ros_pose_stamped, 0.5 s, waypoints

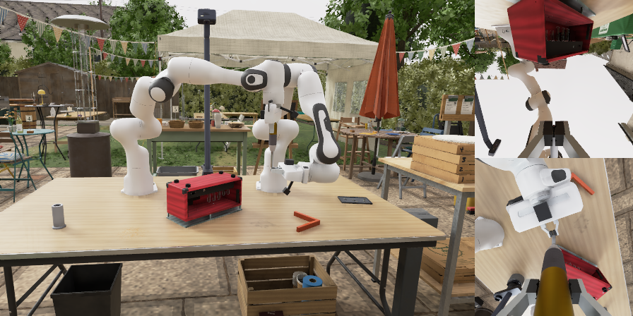R 406 259 1132, 0 2 -100, 91 -40 -1, 34. L 406 271 954, -8 -99 6, 100 -8 0, 3. Camera 1767 -81 1281, -97 14 -19, 13 99 2
right_pose: {position: {x: 0.4057, y: 0.2586, z: 1.1320}, orientation: {x: -0.838, y: -0.545, z: -0.006, w: 0.010}}
right_gripper: {position: 0.0338}
left_pose: {position: {x: 0.4058, y: 0.2708, z: 0.9541}, orientation: {x: 0.505, y: 0.464, z: -0.535, w: 0.494}}
left_gripper: {position: 0.0027}

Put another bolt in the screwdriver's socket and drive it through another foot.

right_pose: {position: {x: 0.4067, y: 0.2562, z: 1.1441}, orientation: {x: -0.838, y: -0.546, z: -0.006, w: 0.010}}
right_gripper: {position: 0.0237}
left_pose: {position: {x: 0.4069, y: 0.2832, z: 0.9535}, orientation: {x: 0.504, y: 0.464, z: -0.535, w: 0.494}}
left_gripper: {position: 0.0143}
